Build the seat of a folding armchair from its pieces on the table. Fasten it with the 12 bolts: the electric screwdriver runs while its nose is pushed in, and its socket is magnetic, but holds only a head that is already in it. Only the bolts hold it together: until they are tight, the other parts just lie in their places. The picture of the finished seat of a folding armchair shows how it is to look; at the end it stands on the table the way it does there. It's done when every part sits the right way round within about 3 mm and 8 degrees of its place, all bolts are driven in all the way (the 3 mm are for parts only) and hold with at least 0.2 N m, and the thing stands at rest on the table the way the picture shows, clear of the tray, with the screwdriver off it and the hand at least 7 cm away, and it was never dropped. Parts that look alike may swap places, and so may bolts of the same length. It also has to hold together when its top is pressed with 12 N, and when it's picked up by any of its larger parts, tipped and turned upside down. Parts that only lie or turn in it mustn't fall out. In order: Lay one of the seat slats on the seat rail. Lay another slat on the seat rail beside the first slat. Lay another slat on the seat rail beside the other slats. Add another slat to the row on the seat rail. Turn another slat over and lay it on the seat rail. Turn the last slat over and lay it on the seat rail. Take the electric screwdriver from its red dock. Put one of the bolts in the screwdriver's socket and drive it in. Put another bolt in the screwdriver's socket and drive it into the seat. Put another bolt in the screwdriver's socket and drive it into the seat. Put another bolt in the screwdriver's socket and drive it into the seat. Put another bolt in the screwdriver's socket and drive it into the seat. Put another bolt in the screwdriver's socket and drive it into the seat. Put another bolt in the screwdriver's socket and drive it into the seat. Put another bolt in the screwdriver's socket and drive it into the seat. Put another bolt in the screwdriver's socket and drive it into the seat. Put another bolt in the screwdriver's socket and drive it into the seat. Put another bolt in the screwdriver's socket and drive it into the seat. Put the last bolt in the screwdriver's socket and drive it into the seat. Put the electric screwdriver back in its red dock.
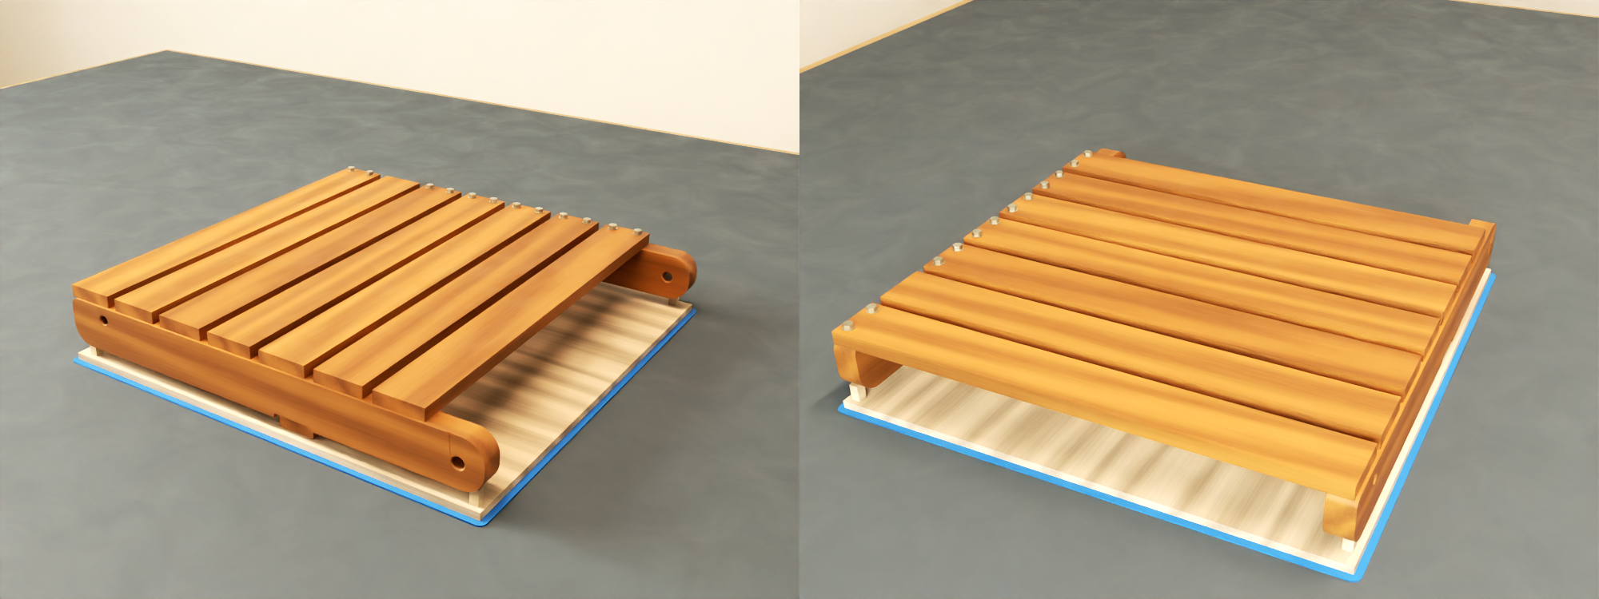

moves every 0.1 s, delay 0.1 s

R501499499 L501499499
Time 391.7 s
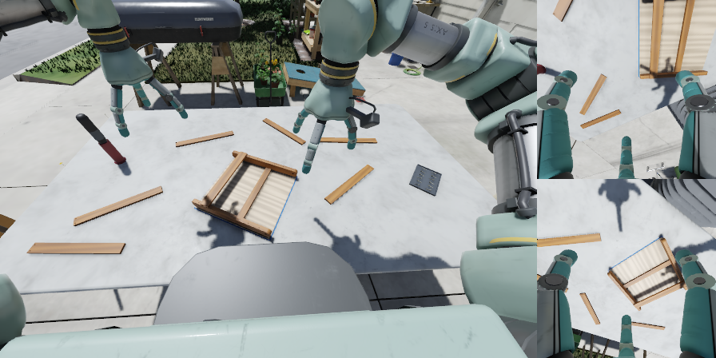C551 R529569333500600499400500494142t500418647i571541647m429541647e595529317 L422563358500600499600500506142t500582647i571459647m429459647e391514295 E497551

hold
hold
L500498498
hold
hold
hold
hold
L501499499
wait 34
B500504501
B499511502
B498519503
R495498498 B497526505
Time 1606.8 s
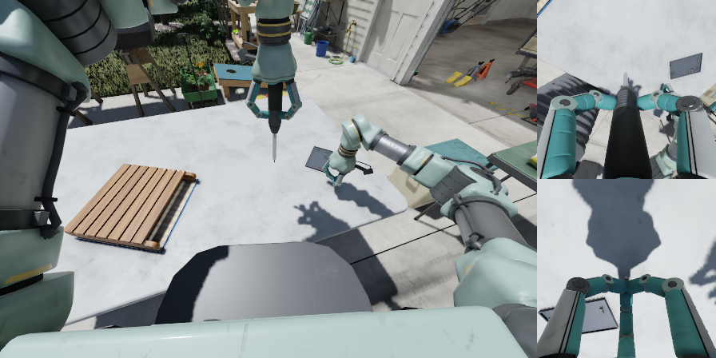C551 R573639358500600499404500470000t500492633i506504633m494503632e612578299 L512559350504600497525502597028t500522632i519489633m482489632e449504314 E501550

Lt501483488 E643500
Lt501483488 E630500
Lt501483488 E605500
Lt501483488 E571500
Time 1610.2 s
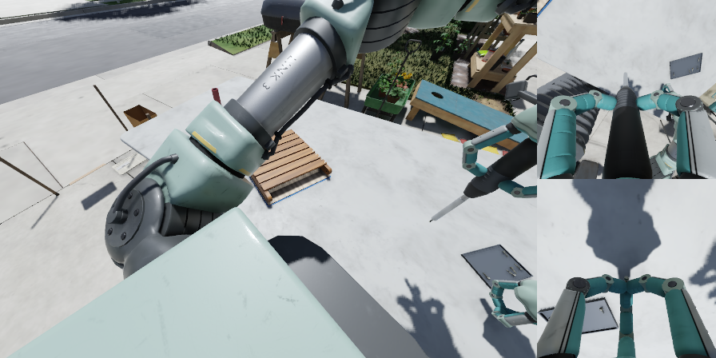C550 R644639259499600499415500553000t500492633i506504633m494503632e624578191 L598559300501600495590502545028t500522632i519489633m482489632e530504324 E550550

Lt501483488
Lt501483488
Lt501483488i478516480
Lt501483488
Lt501483488
Lt501483488
Lt501483488
Lt501483488
Lt501483488
Lt501483488
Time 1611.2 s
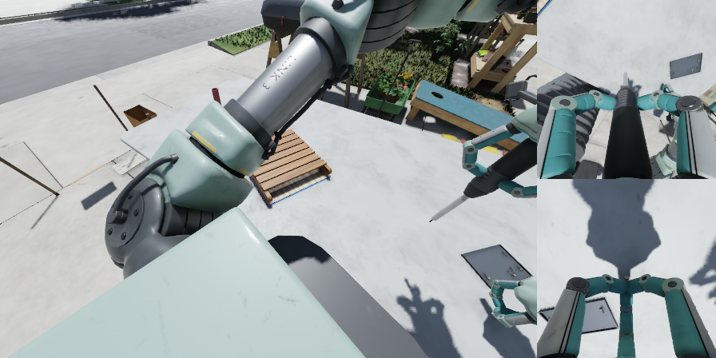C550 R644639259499600499415500553000t500492633i506504633m494503632e624578191 L598559300501600495590502545028t500522632i519489633m482489632e530504324 E550550

Lt501483488
Lt501483488
Lt501483488
Lt501483488
Lt501483488
Lt501483488
Lt501483488
Lt501483488
R499493500 L495499504500501499500t501483488
R499487500 L490500509501503498500t501483488
R496482502502494500500 L482503521501507497500t501483488
R490481505506486501500 L473506532502511496500t501483488
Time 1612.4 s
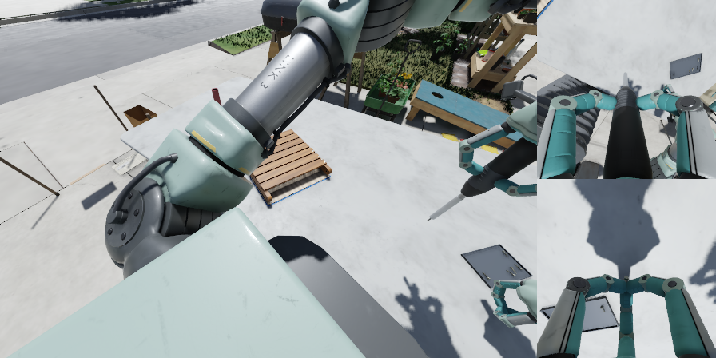C550 R644637259499600499415500553000t500492633i506504633m494503632e625577191 L597559301502600495590500543028t500522632i519489633m482489632e528504326 E550550

R486484508509477502500 L467509542503514494500t501483488
R484489510512471502500 L464510545504515494500t501483488
R484493512513468501500 L465512546504515494500t501483488
R484494513515467500500 L465514545504515494500t501483488
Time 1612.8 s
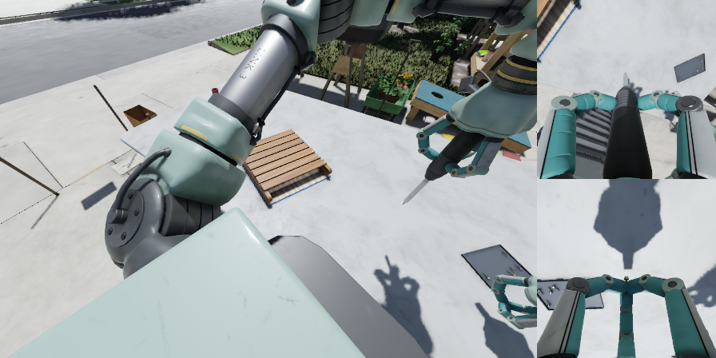C550 R641632261497600507406495534000t500492633i506504633m494503632e625575187 L588562313507600498595494530028t500522632i519489633m482489632e514505339 E550550

R485495512515467498500 L464514544504515494500t501483488
R485496512516468497500 L462513545505516494500t501483488
R484495512516469495500 L462511545506516495500t501483488
R484495512517469494500 L462511544506515495500t501483488
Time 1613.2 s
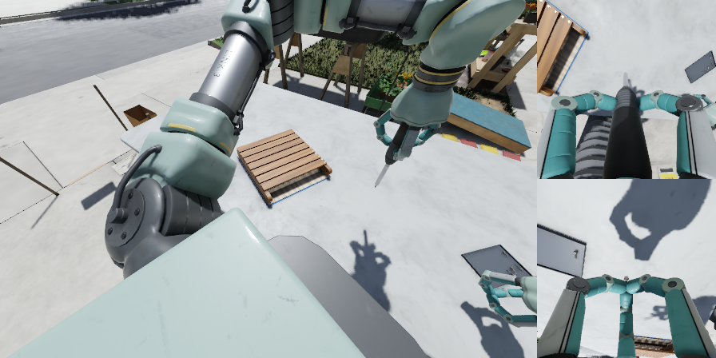C550 R635630266490596525401494484000t500492633i506504633m494503632e624577183 L573569333516599501598484507028t500522632i519489633m482489632e496510352 E550550

R484495512517469493500 L462511542506515495500t501483488
R484496511518470492500 L462512542506515495500t501483488
R483495511518471490500 L463512543506515495500t501483488
R483495511519471489500 L464511545507515495500t501483488
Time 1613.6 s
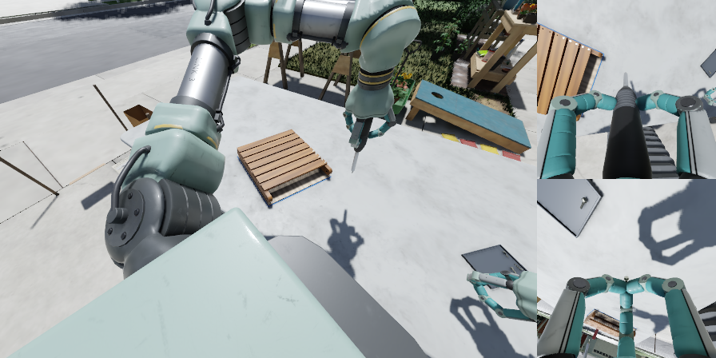C550 R629629271485590541416510446000t500492633i506504633m494503632e623580179 L559574349524597505596477485028t500522632i519489633m482489632e476516359 E550550

R483495511519472488500 L464510546508514495500t501483488
R484495511520473487500 L464509546508514496500t501483488i479516481
R484495511520474485500 L464509545508514496500t501483488
R485495512520475484500 L465511544508515496500t501483488e461519498
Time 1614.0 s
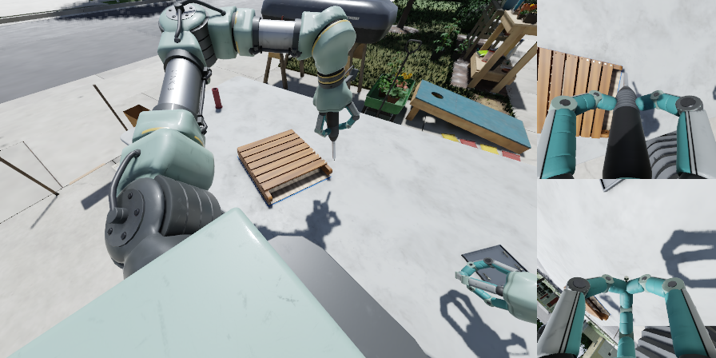C550 R624627276480580556445537426000t500492633i506504633m494503632e621584174 L546579367531595509590473465028t500522632i519489633m482489632e457524362 E550550

R485494512521476483500 L465512544509515496500t501483488i478516480
R485494511521476483500 L466510544509514496500t501483488
R484494511521477482500 L469510540509513496500t501483488
R484495511522479481500 L472513535508512497500t501483488i479515481
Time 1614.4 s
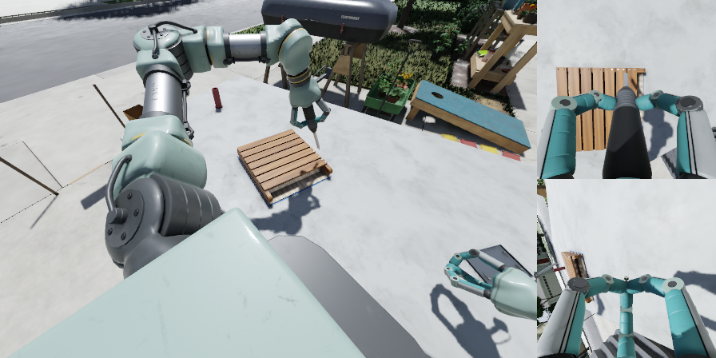C550 R618625281475568569481566427000t500492633i506504633m494503632e619588172 L533584385539591512580474445028t500522632i519489633m482489632e442532360 E550550

R484495512522480479500 L479515524506509498500t501483488
R484496513523481479500 L487514513t501483488i478516480
R484496513523483478500 L495511504t501483488
R485497511523484478500 L498507500t501483488
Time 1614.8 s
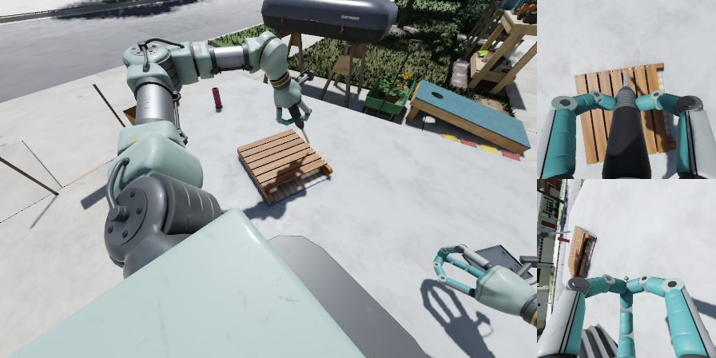C550 R613623287471554579519584449000t500492633i506504633m494503632e616593171 L525590396543589514571476434028t500522632i519488633m482489632e435538359 E550550

R485495510523485476500 L499503499501500500500t501483488i479516481
R485495512523486476500 L499500498t501483488
R484495513524488475500 Lt501483488
R485497513524490475500 Lt501483488
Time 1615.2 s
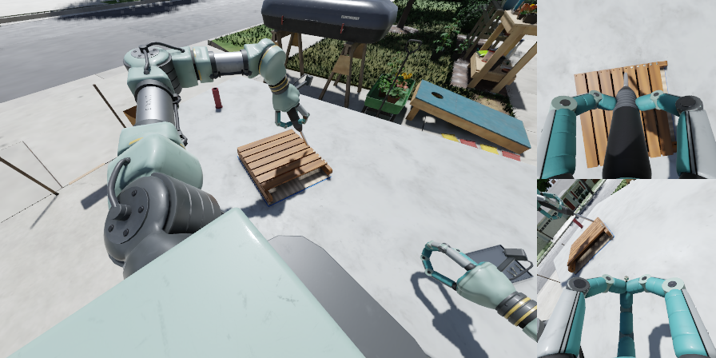C550 R607622292468538587552584482000t500492633i506504633m494503632e612600172 L524593396543589515571476434028t500522632i519488633m482489632e435539359 E550550

R485497511524491475500 Lt501483488
R484496510523492476500 Lt501483488
R486496508518495480500 Lt501483488
R491497505513497485500 Lt501483488
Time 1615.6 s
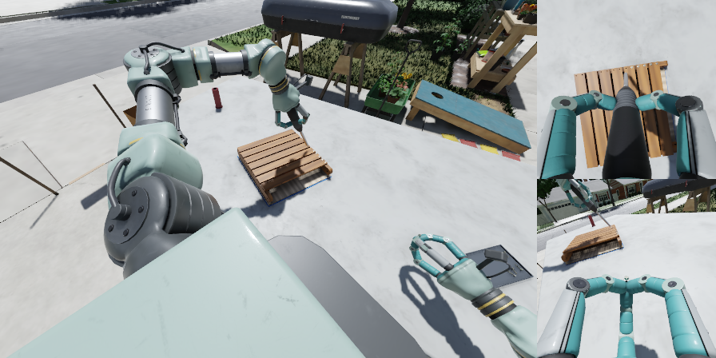C550 R601620298466521592576563514000t500492633i506504633m494503632e605610175 L524593396543589515571476434028t500522632i519488633m482489632e435539359 E550550

R495497502508498492500 Lt501483488
Lt501483488
R499499499501500499500 Lt501483488
Lt501483488
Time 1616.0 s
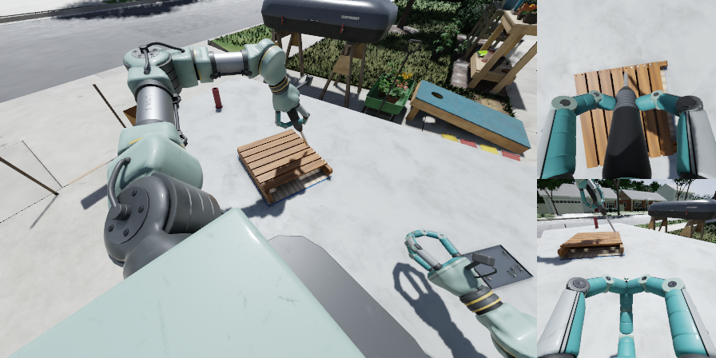C550 R599619300466513593583550524000t500492633i506504633m494503632e602614176 L524593396543589515571476434028t500522632i519488633m482489632e435539359 E550550

Lt501483488
Lt501483488
Lt501483488
Lt501483488
Lt501483488
Lt501483488
Lt501483488
Lt501483488
Lt501483488
Lt501483488
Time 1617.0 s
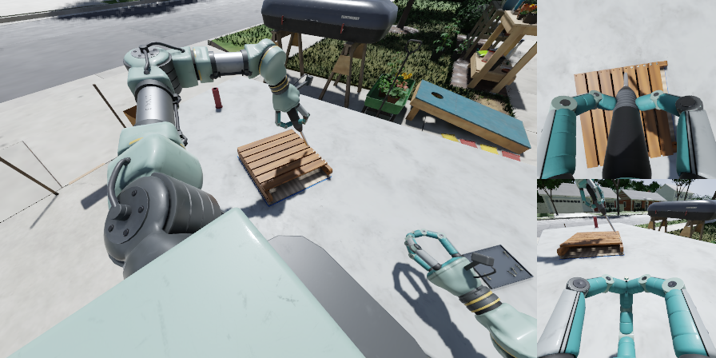C550 R599619300466514593584550523000t500492633i506504633m494503632e602614176 L524593396543589515571476434028t500522632i519488633m482489632e435539359 E550550

Lt501483488
Lt501483488
Lt501483488
hold
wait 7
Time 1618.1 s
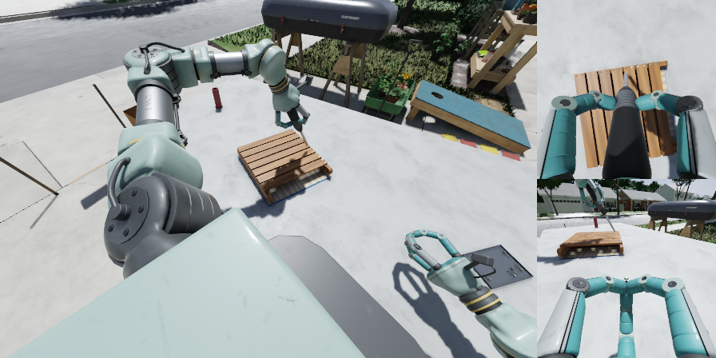C550 R599619300466514593584550523000t500492633i506504633m494503632e602614176 L524593396543589515571476434028t500522632i519488633m482489632e435539359 E550550

hold
hold
hold
hold
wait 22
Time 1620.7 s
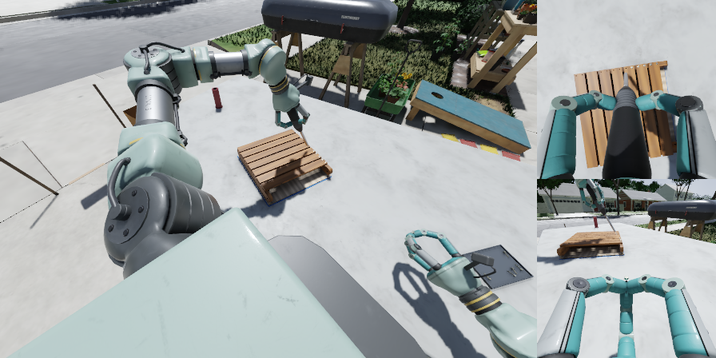C550 R599619300466514593584550523000t500492633i506504633m494503632e602614176 L524593396543589515571476434028t500522632i519488633m482489632e435539359 E550550

hold
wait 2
L500498499
L501499499500500499500
L502499500
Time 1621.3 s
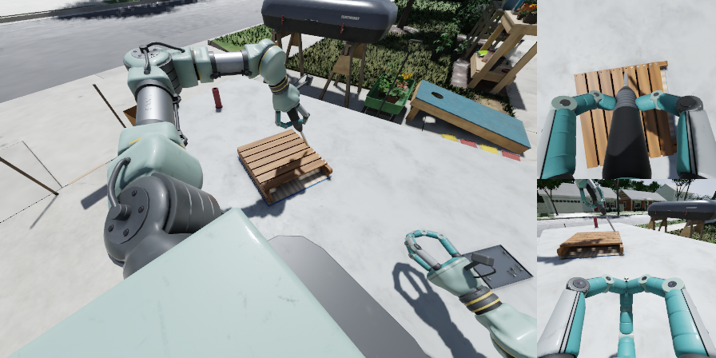C550 R599619300466514593584550523000t500492633i506504633m494503632e602614176 L524593396543589515571476434028t500522632i519488633m482489632e435539359 E550550

L503500500
L503500500501500499500
L503501500
L503500500501500499500
